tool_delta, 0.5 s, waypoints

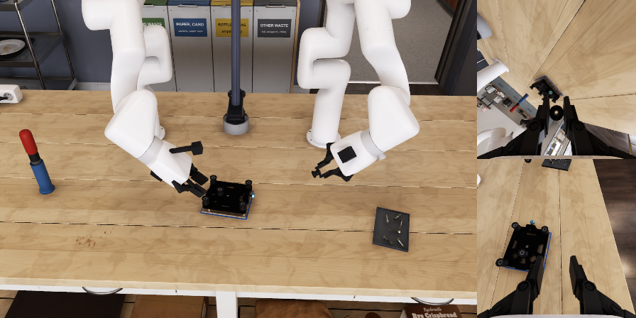R -117 777 856, 71 70 -3, -4 0 -100, 40. L 250 797 941, -65 73 19, 42 56 -72, 20. Camera 936, 0 63 78, 100 1 0

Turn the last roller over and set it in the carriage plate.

R500500500500500500500 L359470583489490563489
